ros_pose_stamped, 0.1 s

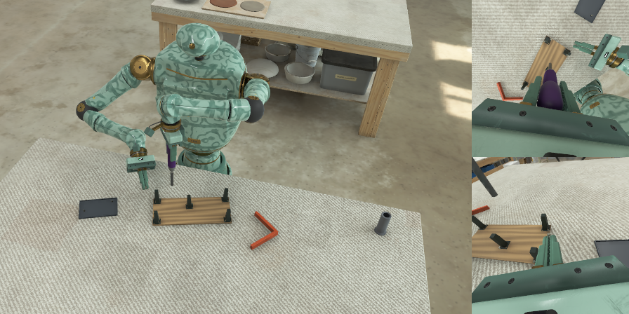R 497 -104 94, 76 45 -46, 53 -84 6, 2. L 523 16 310, 0 -1 -100, -82 -57 0, 35. Base. Camera 1794 445 1441, -76 -12 -65, -21 98 7
right_pose: {position: {x: 0.4966, y: -0.1036, z: 0.0940}, orientation: {x: -0.817, y: -0.252, z: -0.504, w: 0.119}}
right_gripper: {position: 0.0016}
left_pose: {position: {x: 0.5230, y: 0.0158, z: 0.3098}, orientation: {x: 0.887, y: -0.462, z: 0.003, w: 0.003}}
left_gripper: {position: 0.0350}
base: {forward: 0.0000, left: 0.0000, turn_left: 0.000}

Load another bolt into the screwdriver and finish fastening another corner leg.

right_pose: {position: {x: 0.4812, y: -0.0590, z: 0.1098}, orientation: {x: -0.754, y: -0.231, z: -0.592, w: 0.169}}
right_gripper: {position: 0.0002}
left_pose: {position: {x: 0.5228, y: 0.0159, z: 0.3109}, orientation: {x: 0.887, y: -0.462, z: 0.004, w: 0.003}}
left_gripper: {position: 0.0250}
base: {forward: -0.0001, left: 0.0000, turn_left: 0.000}
